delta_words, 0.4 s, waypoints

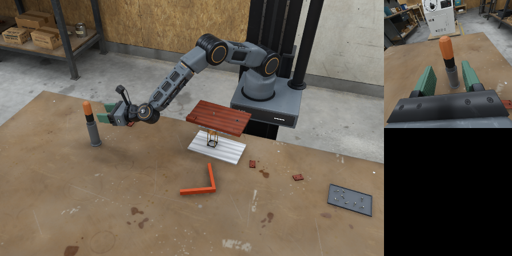R -342 798 1029, -95 18 25, 26 0 97, 54. Base. Camera 979, 0 65 76, 100 0 0

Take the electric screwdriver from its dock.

R left 59 down 11 away 17 tipaway 0 B500500500
